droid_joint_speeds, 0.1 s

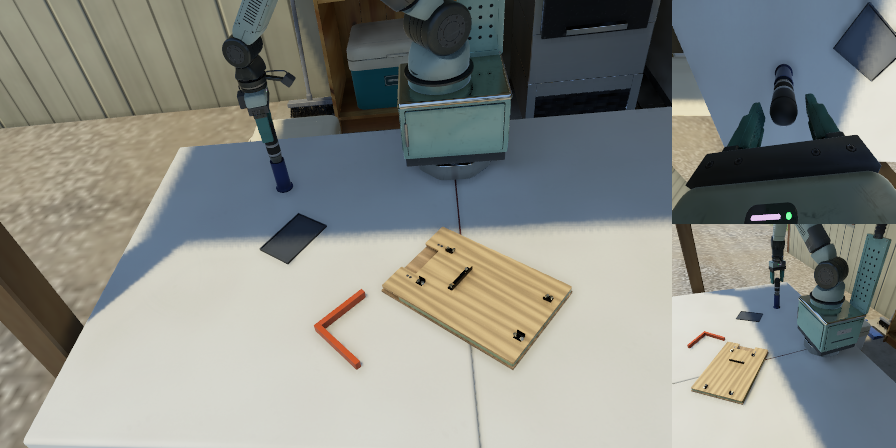R joints 59 37 -27 114 27 36 -24, 78 -463 948, 0 0 -100, 98 19 0, 58. Camera 1205 -51 1654, -72 -19 -67, -10 98 -16

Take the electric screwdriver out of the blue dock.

[0.14, 0.24, 0.18, 0.01, 0.16, -0.26, -0.13, 0.38]
